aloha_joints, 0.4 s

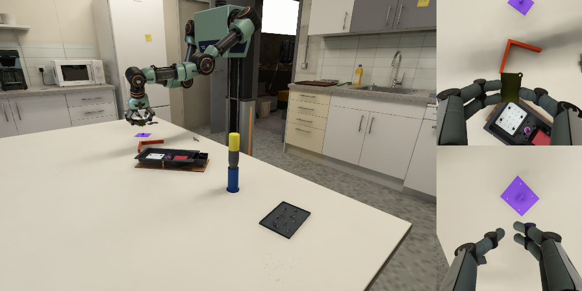R joints 7 9 95 9 -102 1, 456 -291 872, 0 0 -100, 100 1 0, 14, tips 0 -16 146, 12 15 147, -12 15 147. L joints 47 -9 40 14 -92 -6, 605 65 922, -13 -34 -93, -97 23 6, 25, tips 0 23 130, 12 -19 131, -12 -19 130. Torso joints 834. Base. Camera 1015 1165 1221, -59 -73 -35, -78 63 0
[0.818, -0.156, 0.692, 0.242, -1.602, -0.101, 0.20, 0.000, 0.023, 0.130, 0.012, -0.019, 0.131, -0.012, -0.019, 0.130, 0.121, 0.153, 1.662, 0.153, -1.779, 0.009, 0.11, 0.000, -0.016, 0.146, 0.012, 0.015, 0.147, -0.012, 0.015, 0.147, 0.834, 0.000, 0.000, 0.000]

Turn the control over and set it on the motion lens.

[0.821, -0.159, 0.687, 0.239, -1.600, -0.098, 0.18, 0.000, 0.023, 0.129, 0.012, -0.018, 0.130, -0.012, -0.017, 0.129, 0.122, 0.159, 1.658, 0.160, -1.776, 0.009, 0.11, 0.000, -0.016, 0.146, 0.012, 0.015, 0.147, -0.012, 0.014, 0.147, 0.834, 0.000, 0.002, 0.000]
